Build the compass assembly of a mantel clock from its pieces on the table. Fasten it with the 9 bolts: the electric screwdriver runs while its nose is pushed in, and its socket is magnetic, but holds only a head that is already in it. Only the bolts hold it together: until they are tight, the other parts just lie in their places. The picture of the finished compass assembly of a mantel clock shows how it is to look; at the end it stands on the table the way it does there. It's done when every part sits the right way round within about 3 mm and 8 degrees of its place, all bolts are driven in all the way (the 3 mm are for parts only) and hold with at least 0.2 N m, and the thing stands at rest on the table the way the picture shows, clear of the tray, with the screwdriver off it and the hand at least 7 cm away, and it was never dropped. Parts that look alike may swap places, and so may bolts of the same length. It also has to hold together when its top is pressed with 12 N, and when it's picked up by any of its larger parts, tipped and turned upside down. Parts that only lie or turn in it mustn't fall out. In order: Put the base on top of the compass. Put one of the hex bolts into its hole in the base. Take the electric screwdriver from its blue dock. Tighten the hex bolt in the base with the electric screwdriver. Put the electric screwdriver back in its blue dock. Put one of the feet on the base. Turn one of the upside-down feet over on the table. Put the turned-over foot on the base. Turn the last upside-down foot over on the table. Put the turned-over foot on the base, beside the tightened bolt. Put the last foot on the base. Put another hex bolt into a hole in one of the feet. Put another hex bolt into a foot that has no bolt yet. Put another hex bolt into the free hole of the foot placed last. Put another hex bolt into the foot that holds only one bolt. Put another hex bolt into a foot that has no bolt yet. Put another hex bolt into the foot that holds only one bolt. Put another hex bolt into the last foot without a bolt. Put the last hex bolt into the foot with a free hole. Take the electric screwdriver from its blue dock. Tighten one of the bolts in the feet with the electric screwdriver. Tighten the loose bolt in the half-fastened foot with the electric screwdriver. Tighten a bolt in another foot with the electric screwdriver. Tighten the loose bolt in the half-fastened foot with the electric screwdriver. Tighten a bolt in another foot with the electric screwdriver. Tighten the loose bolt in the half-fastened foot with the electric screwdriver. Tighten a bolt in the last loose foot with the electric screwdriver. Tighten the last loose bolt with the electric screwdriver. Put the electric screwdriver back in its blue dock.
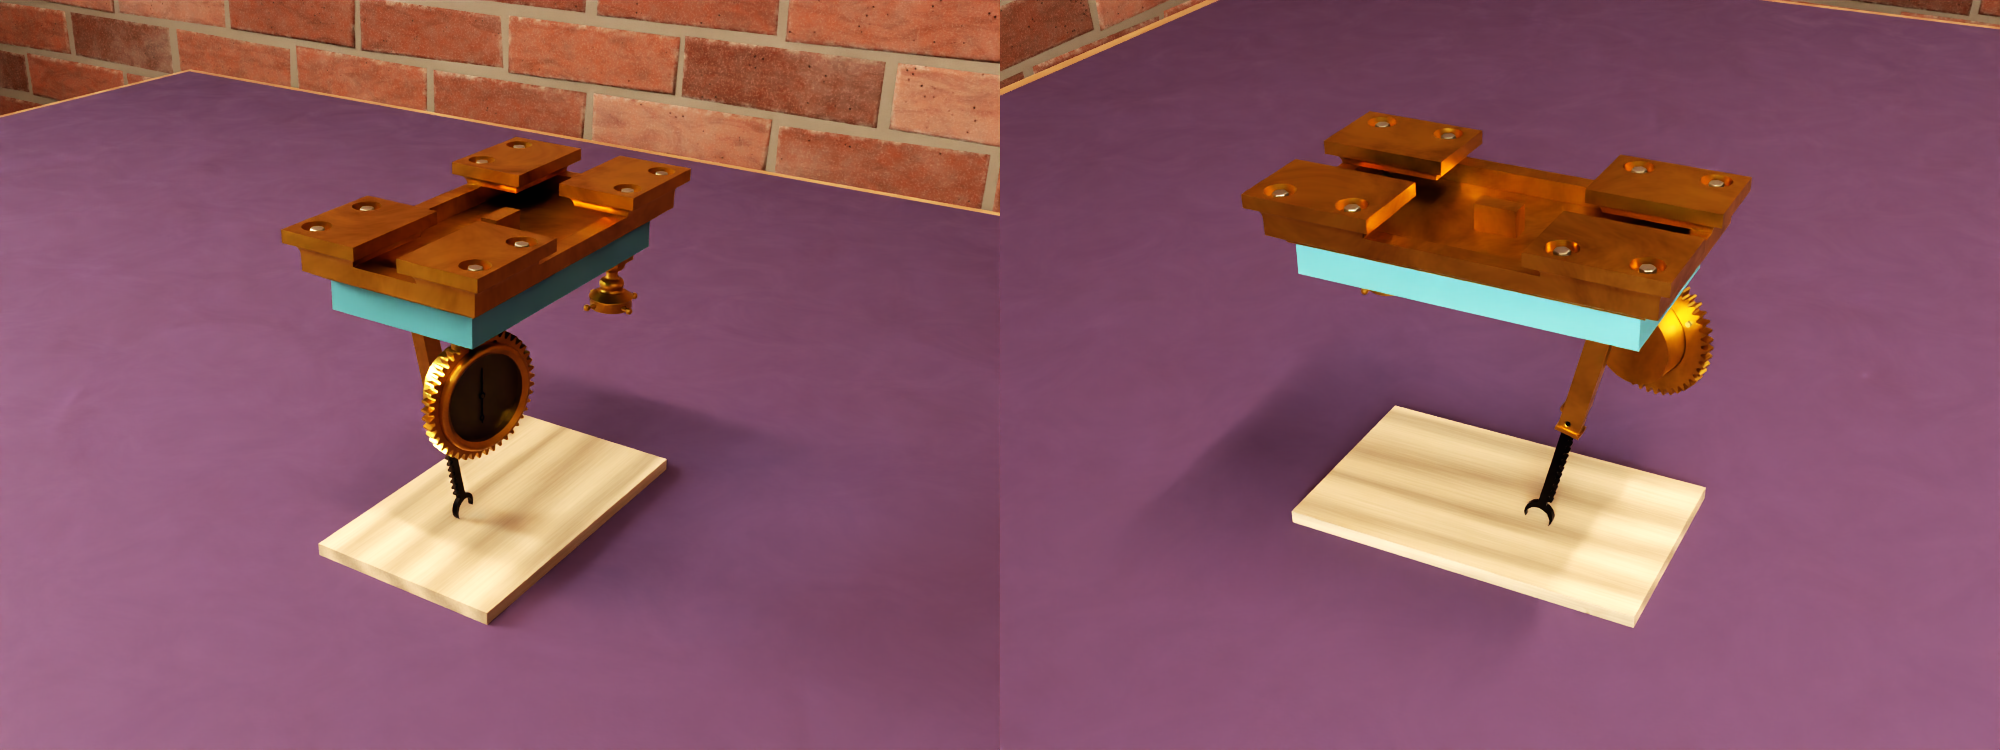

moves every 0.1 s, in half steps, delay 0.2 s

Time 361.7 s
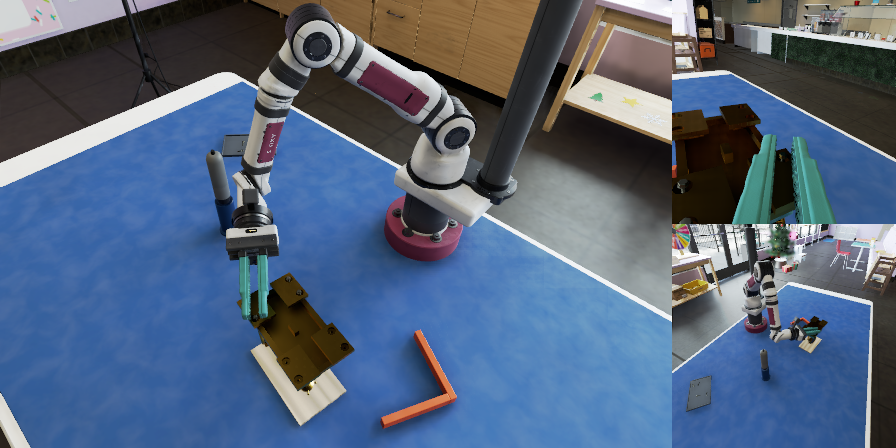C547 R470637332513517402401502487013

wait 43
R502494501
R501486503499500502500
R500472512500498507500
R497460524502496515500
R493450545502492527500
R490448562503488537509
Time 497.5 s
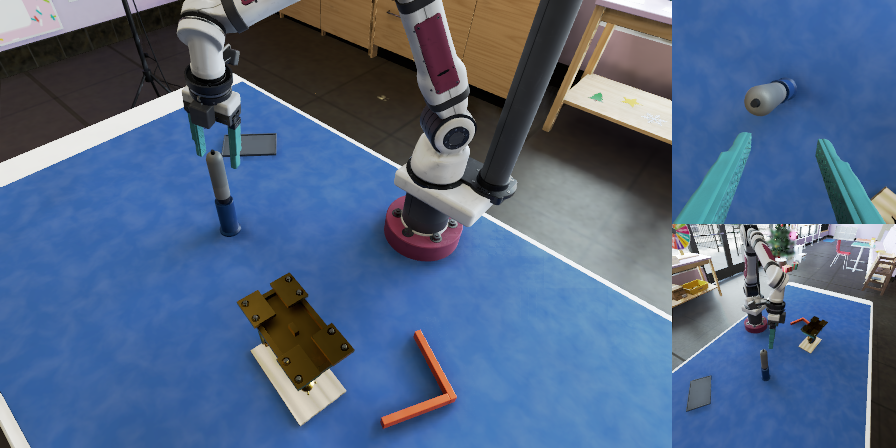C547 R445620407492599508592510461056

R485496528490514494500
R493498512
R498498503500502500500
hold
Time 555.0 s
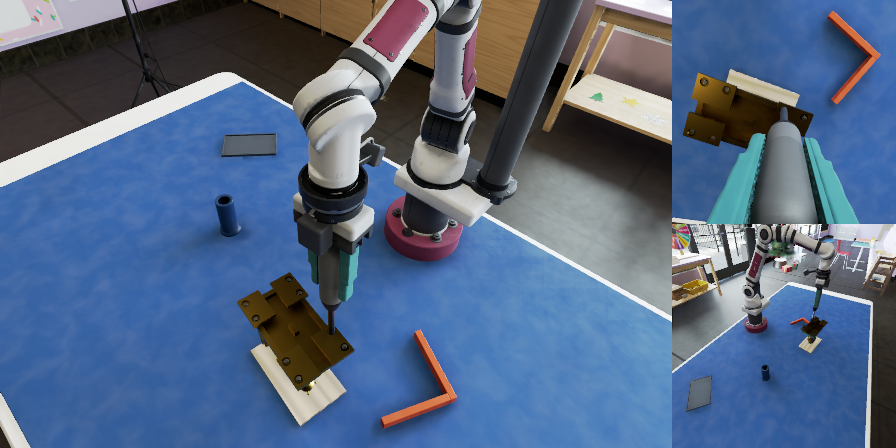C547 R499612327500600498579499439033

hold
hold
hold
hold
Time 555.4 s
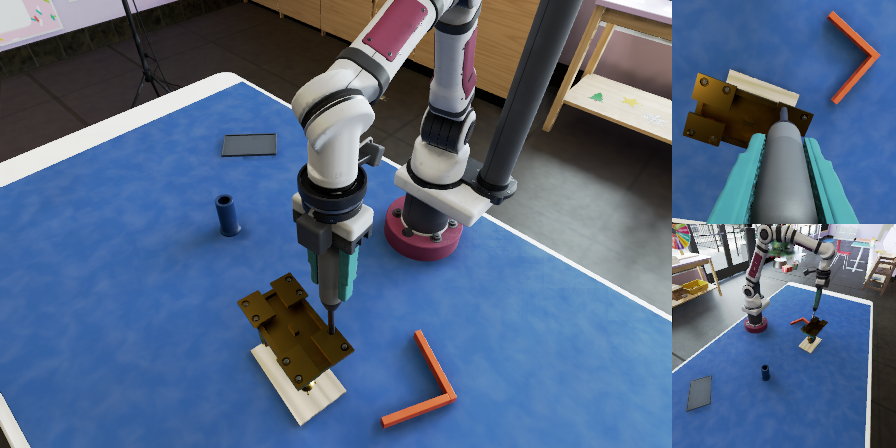C547 R499612327500600498579498439033

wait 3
R502506501
R501502503
R500494500
R500488500
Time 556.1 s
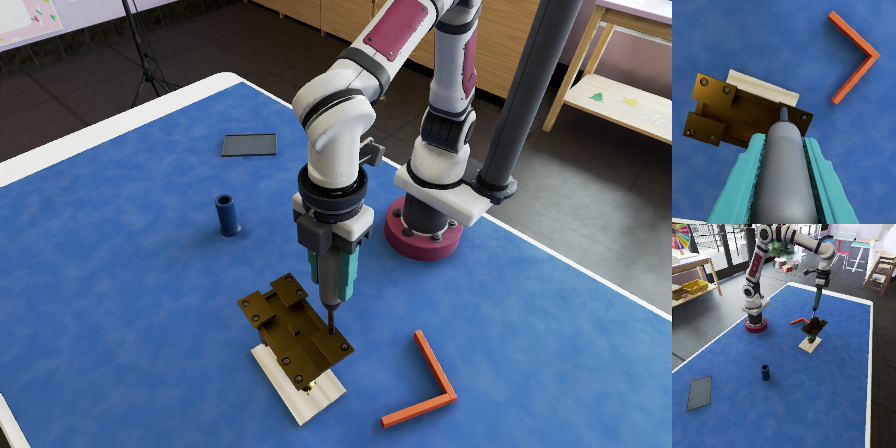C547 R499612327500600498579498439033

R505482496
R511474490
R517478480
R521488473
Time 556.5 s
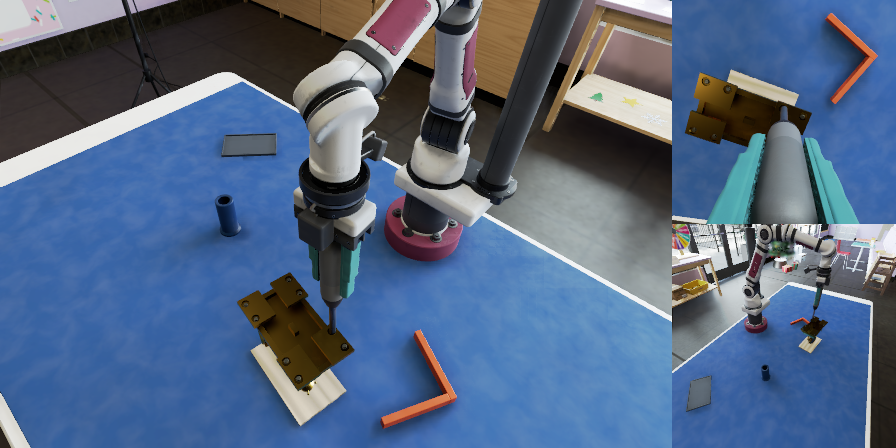C547 R500608327500600498579499438033

R519496477
R512500484
hold
R501500498
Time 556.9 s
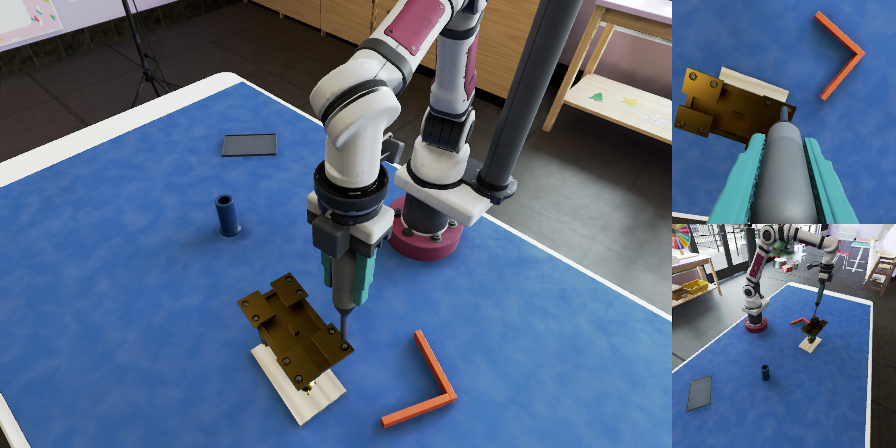C547 R503607322500600499579499439033

hold
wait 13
R500500500
R499504497
R499508497
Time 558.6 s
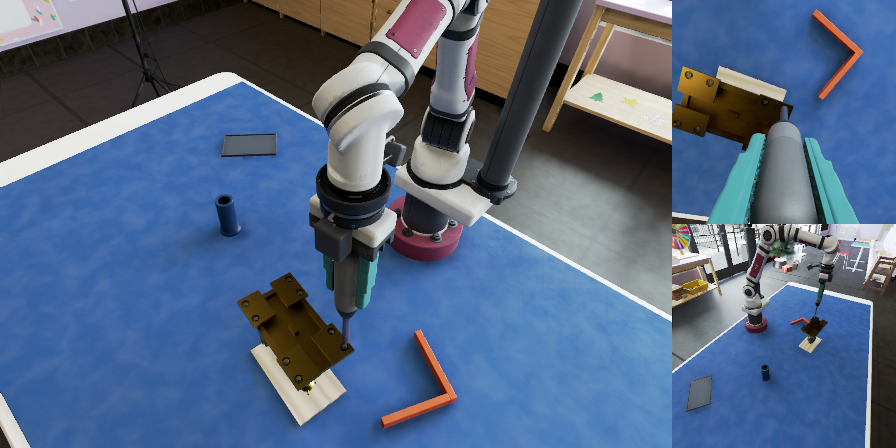C547 R503608322501600498579499439033

R500510500
R500510500
R500508500
R500510500
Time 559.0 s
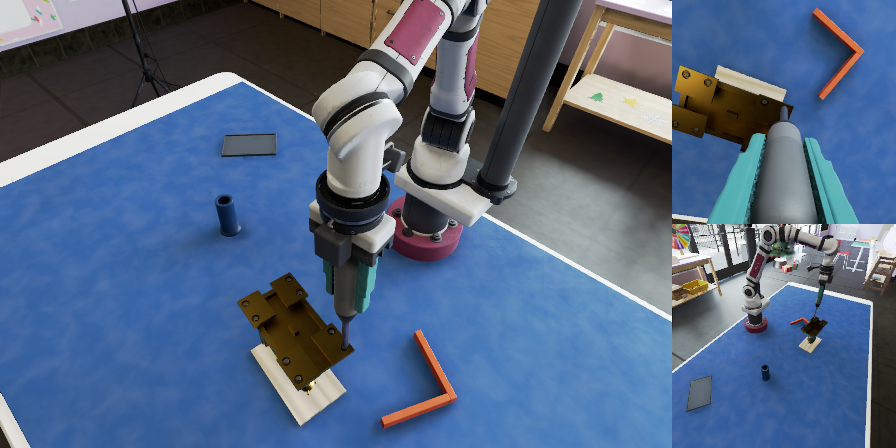C547 R503609322501600498579498439033

hold
hold
hold
hold
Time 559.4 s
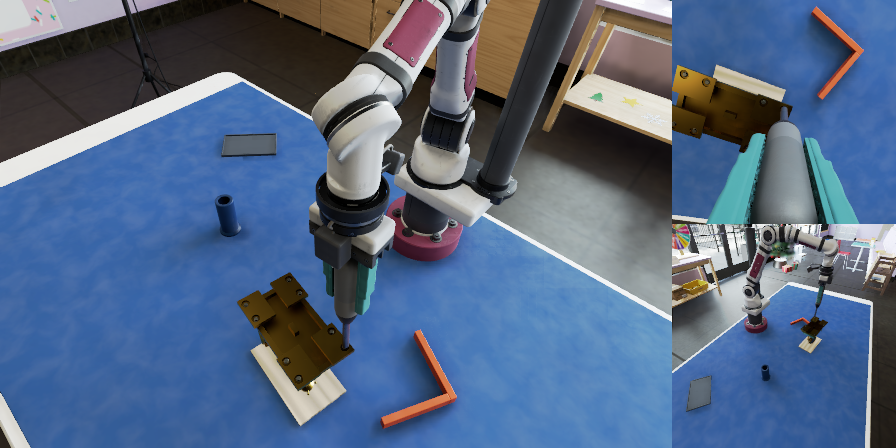C547 R503610321501600497579498439033

R502508501
hold
R501508503
hold
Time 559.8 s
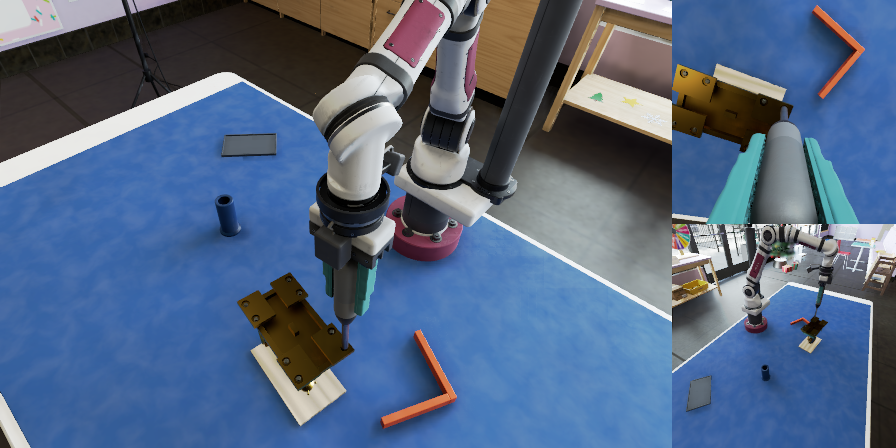C547 R503610321500600497579498439033

hold
R502508501
hold
hold
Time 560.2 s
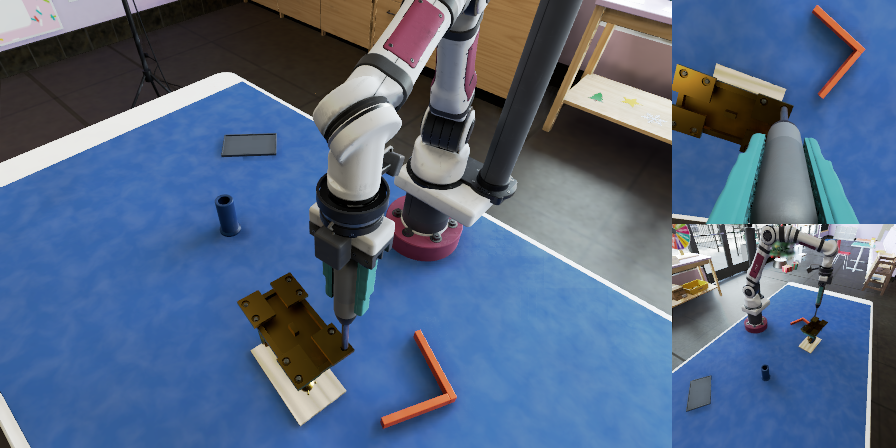C547 R503611321500600497579498439033

hold
R501508503
hold
hold
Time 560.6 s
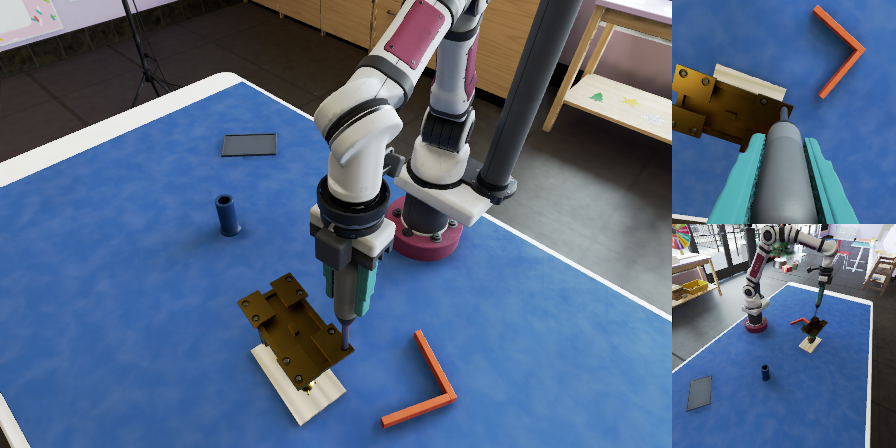C547 R503611321500600497579498439033

hold
R499508502
hold
R502508501
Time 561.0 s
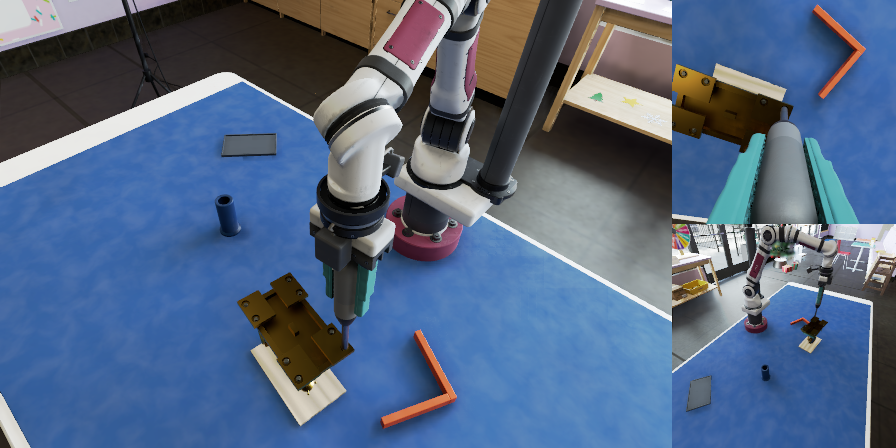C547 R503611321500600497579498439033

R502508501
hold
hold
R501508503
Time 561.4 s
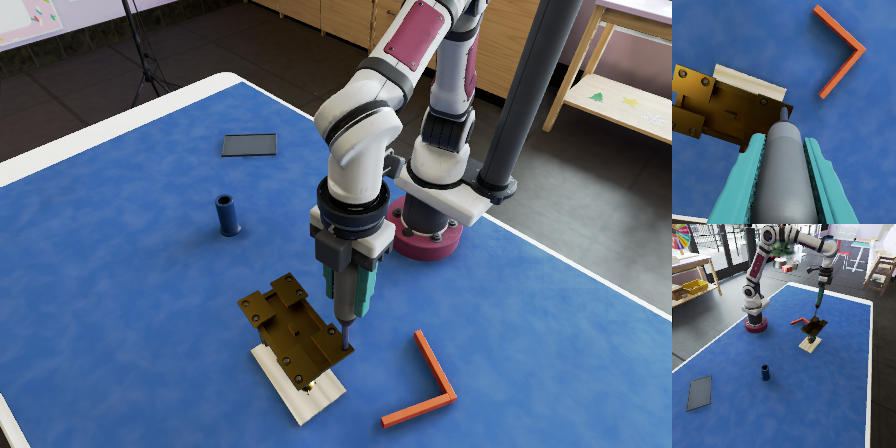C547 R503611321500600497579498439033

R501510503
hold
hold
hold
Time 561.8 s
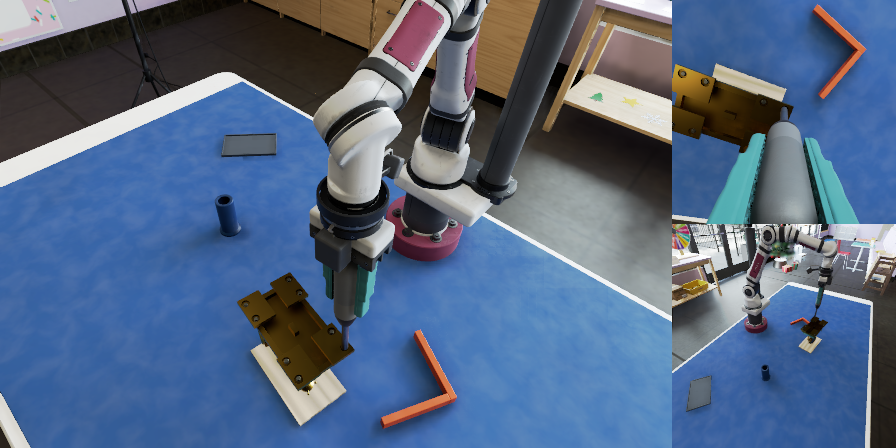C547 R503611321500600497579498439033

hold
hold
hold
hold
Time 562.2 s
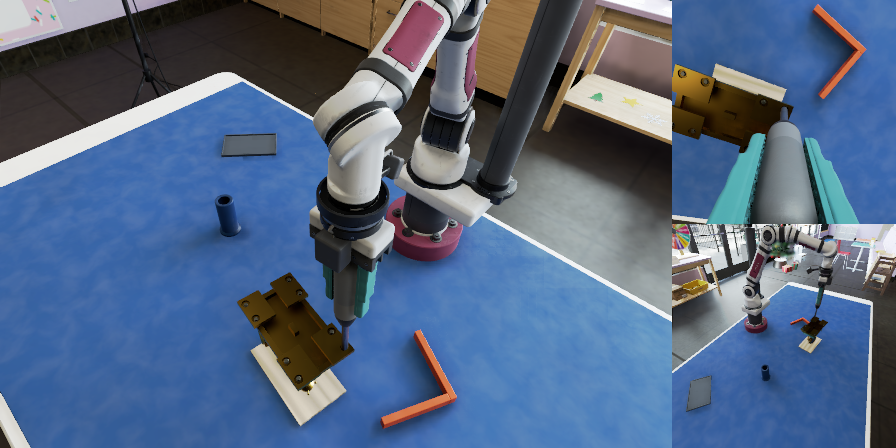C547 R503612321500600497579498439033

hold
hold
hold
R501508503
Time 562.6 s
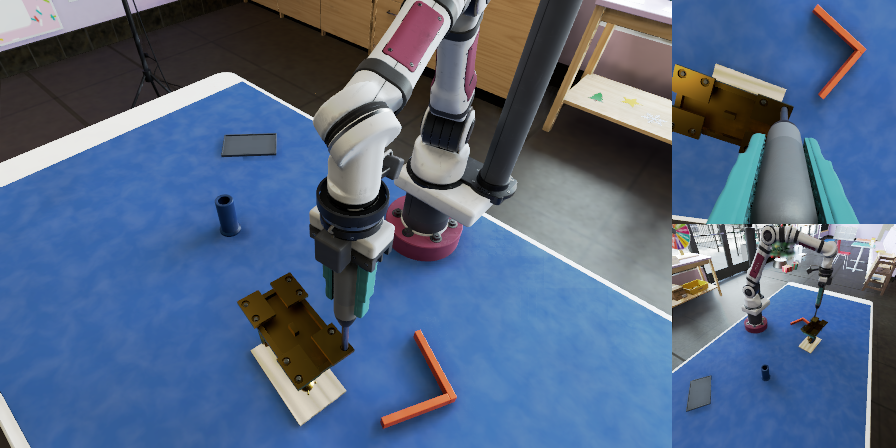C547 R503612321500600497579498439033

hold
hold
R500508500
hold
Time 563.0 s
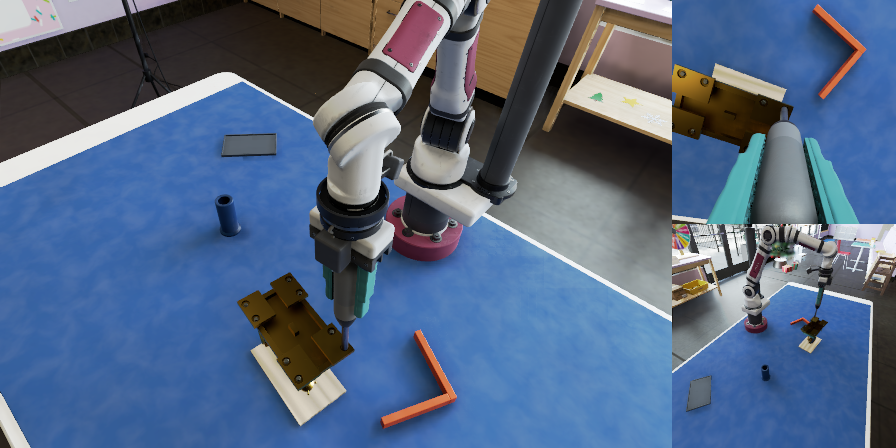C547 R503612321500600497579498439033

hold
R501508503
hold
hold
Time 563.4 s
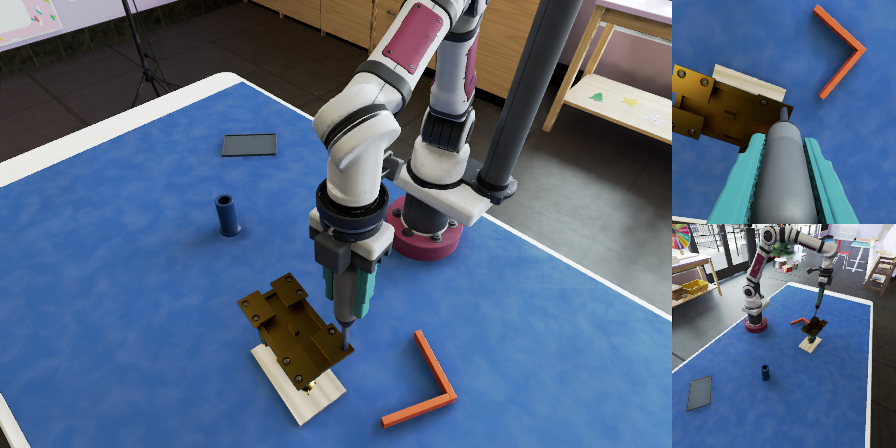C547 R503612321500600497579498439033

hold
hold
hold
R501508503
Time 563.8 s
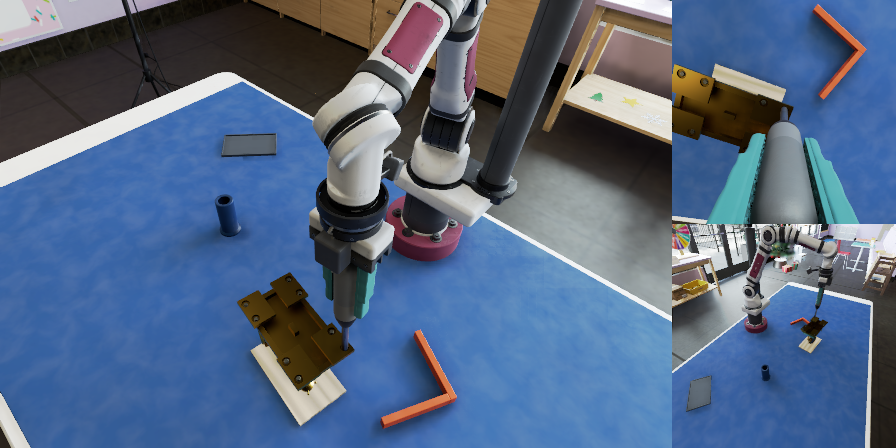C547 R503612321500600497579498439033

hold
hold
hold
hold
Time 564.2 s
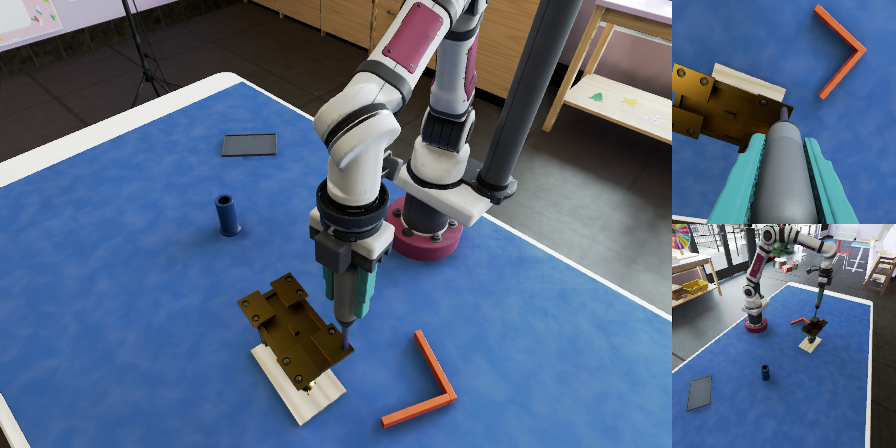C547 R503612321500600497579498439033

R499510502
hold
R501508503
hold
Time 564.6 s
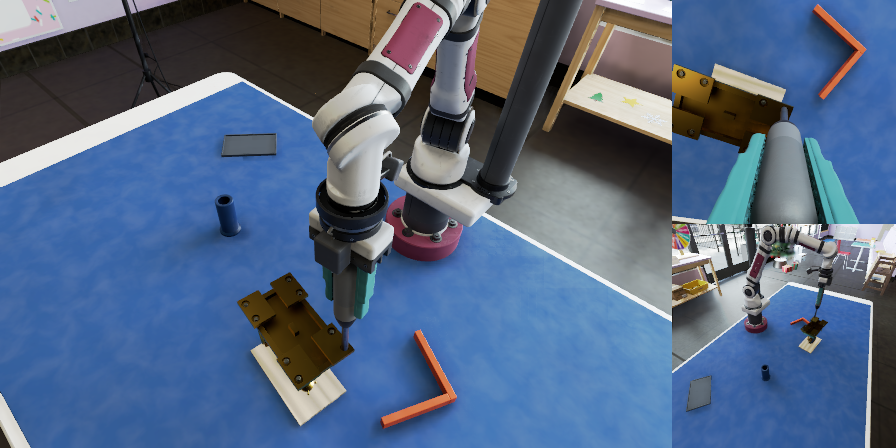C547 R503612321501600497579498439033

hold
hold
hold
hold
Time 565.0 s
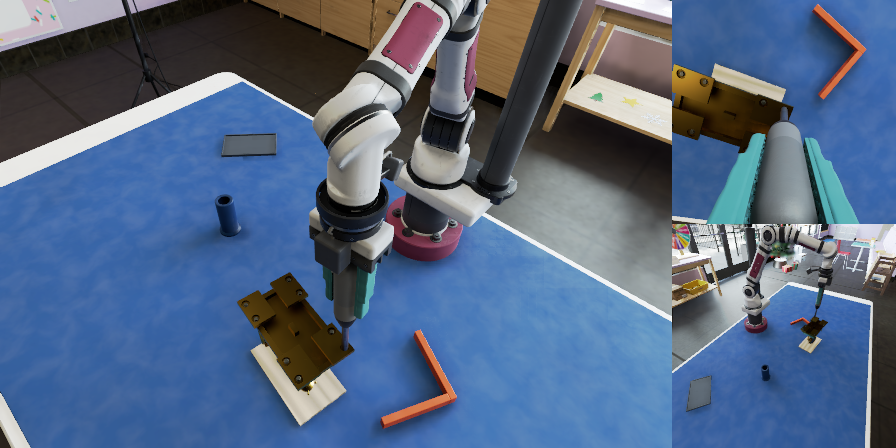C547 R503612321500600497579498439033

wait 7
R502506501
R499498502
R499490502
R493482503
R484474499
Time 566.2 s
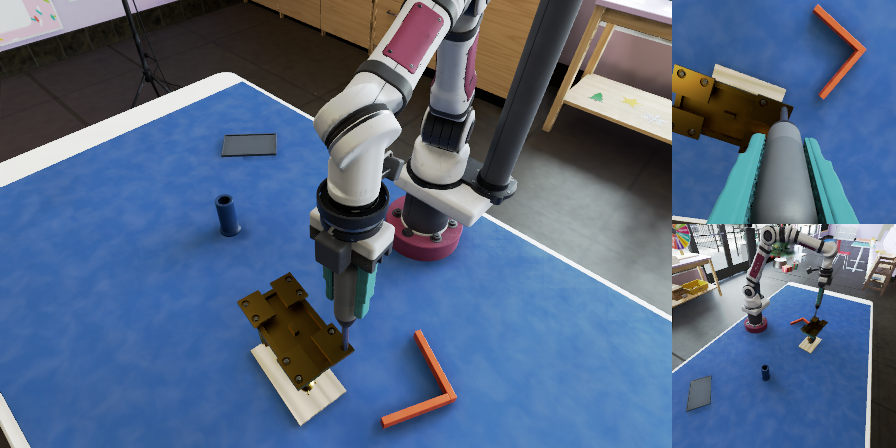C547 R503611321501600497579498439033

R465474492
R441486485
R429496482
R427502481
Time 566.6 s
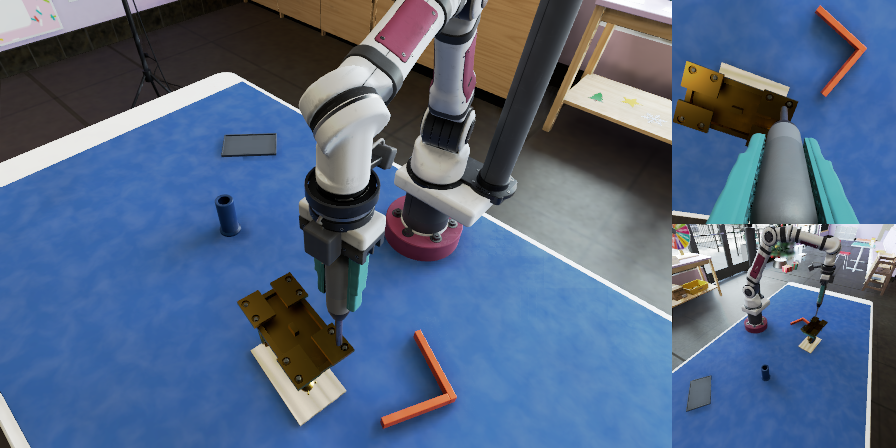C547 R498607320501600499579498439033

R440506484
R459506491
R480504495
R492500497
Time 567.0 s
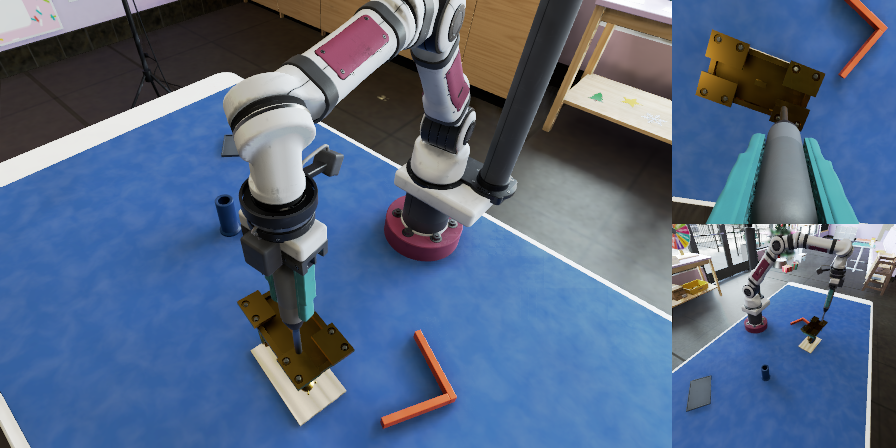C547 R485608317501600499579498439033

hold
hold
hold
hold
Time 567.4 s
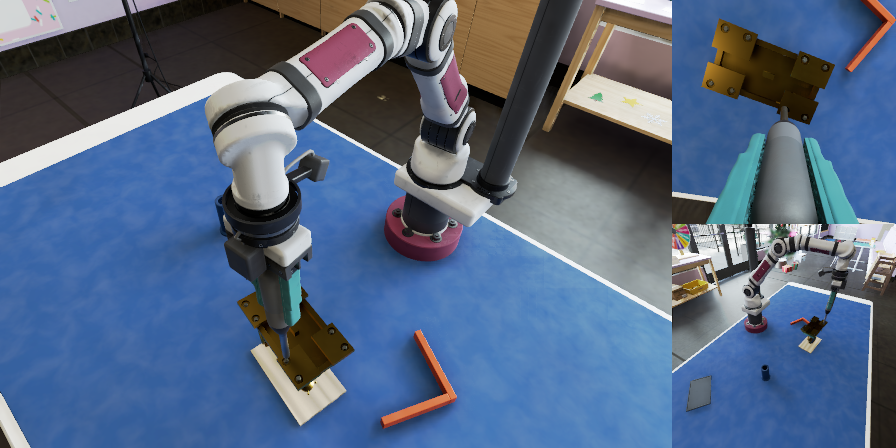C547 R483608317500600498579499439033

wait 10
R500500500
R498504499
R499508497
R499510497
R500512500
hold
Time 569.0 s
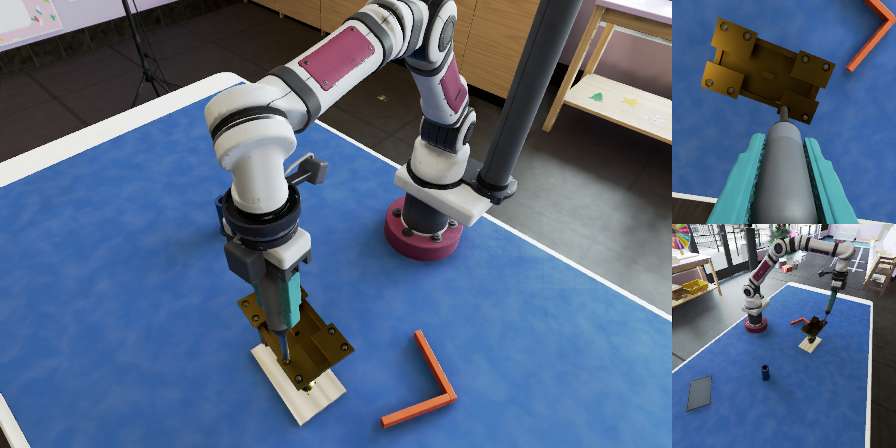C547 R483609316500600498579499439033

hold
hold
R498508499
hold
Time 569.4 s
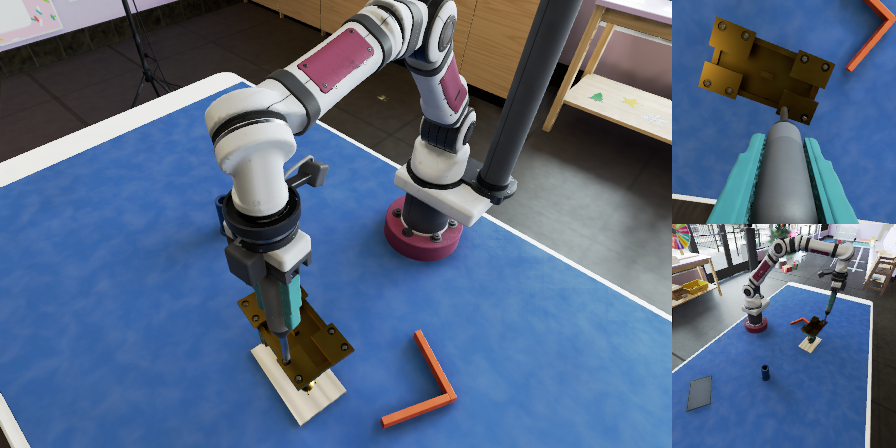C547 R483610316501600498579498439033

R497508501
hold
hold
R499508502
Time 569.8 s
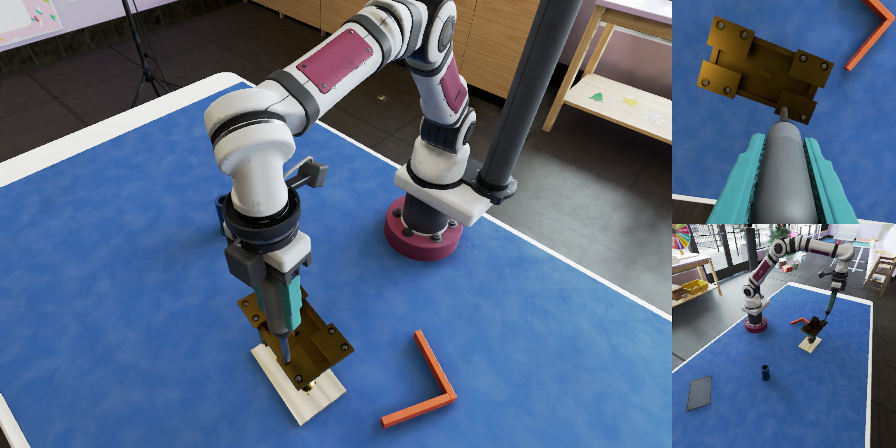C547 R483610316501600498579498439033

hold
hold
hold
R501510503
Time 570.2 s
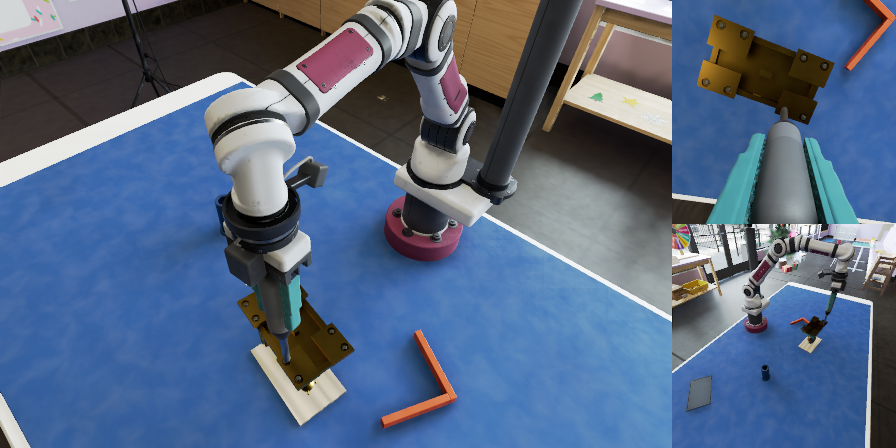C547 R483610316501600497579498439033

hold
hold
R501508503
R501510503
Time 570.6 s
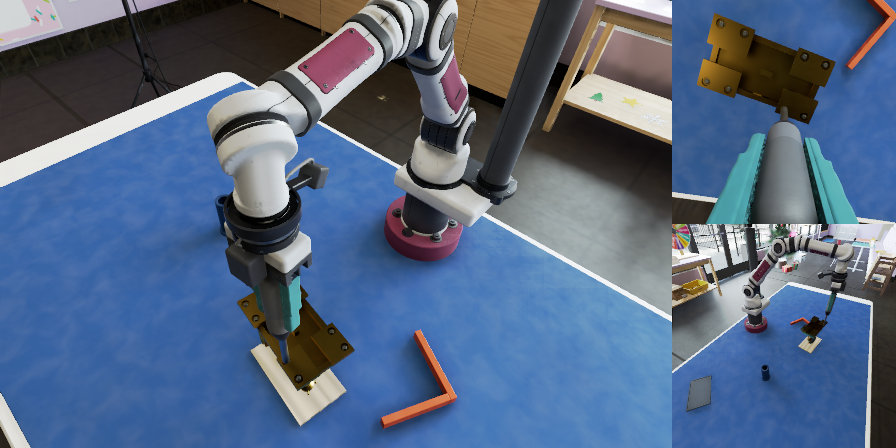C547 R483611316500600497579498439033

hold
hold
hold
R499510502
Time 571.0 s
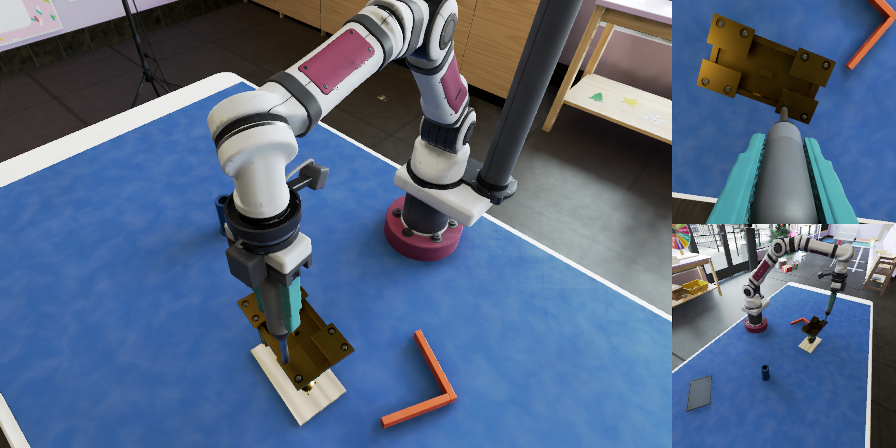C547 R483611316500600497579498439033

hold
hold
hold
hold
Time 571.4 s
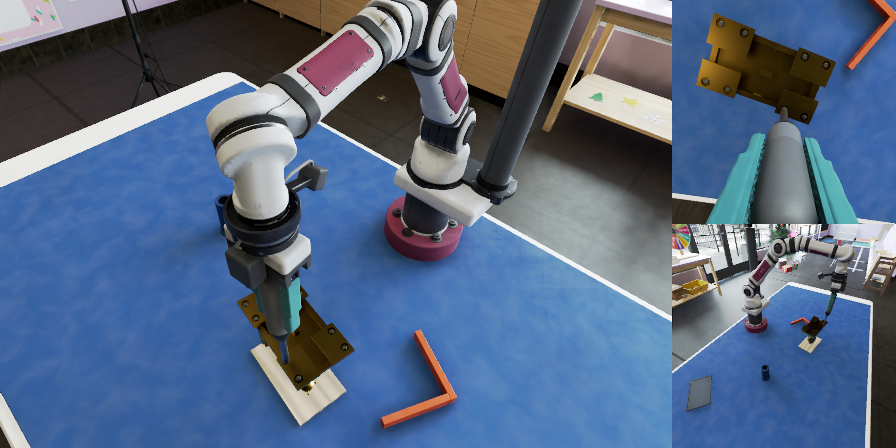C547 R483611316501600497579498439033

R501508503
hold
R501510503
hold
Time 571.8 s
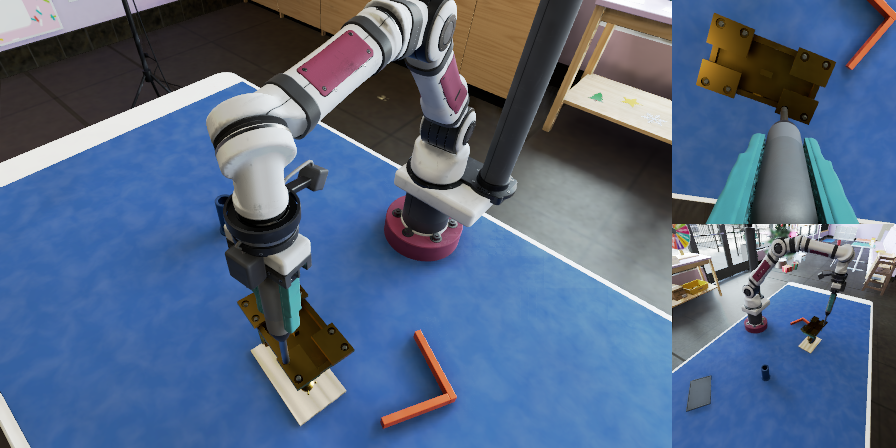C547 R483611316500600497579498439033

R501508503
hold
hold
hold
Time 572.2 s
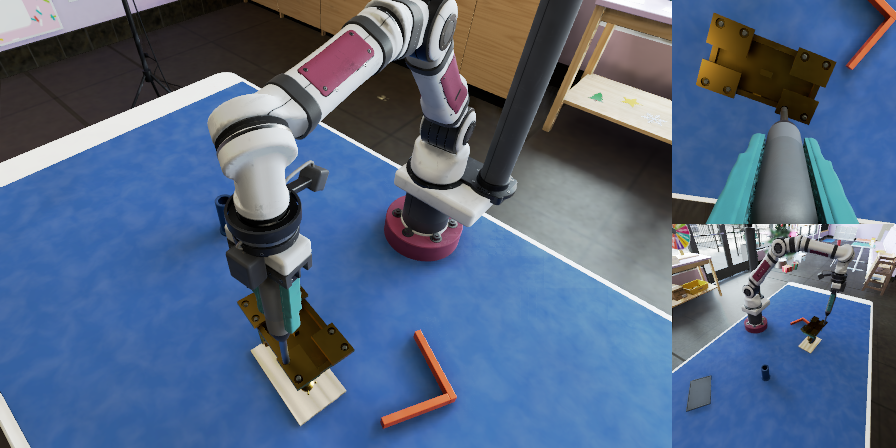C547 R483611316500600497579498439033

hold
R501510503
hold
hold
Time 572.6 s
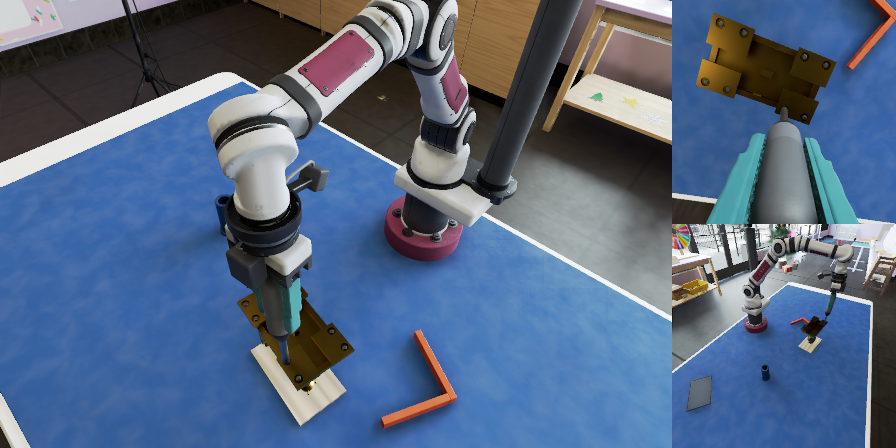C547 R483611316500600497579498439033

hold
hold
hold
hold
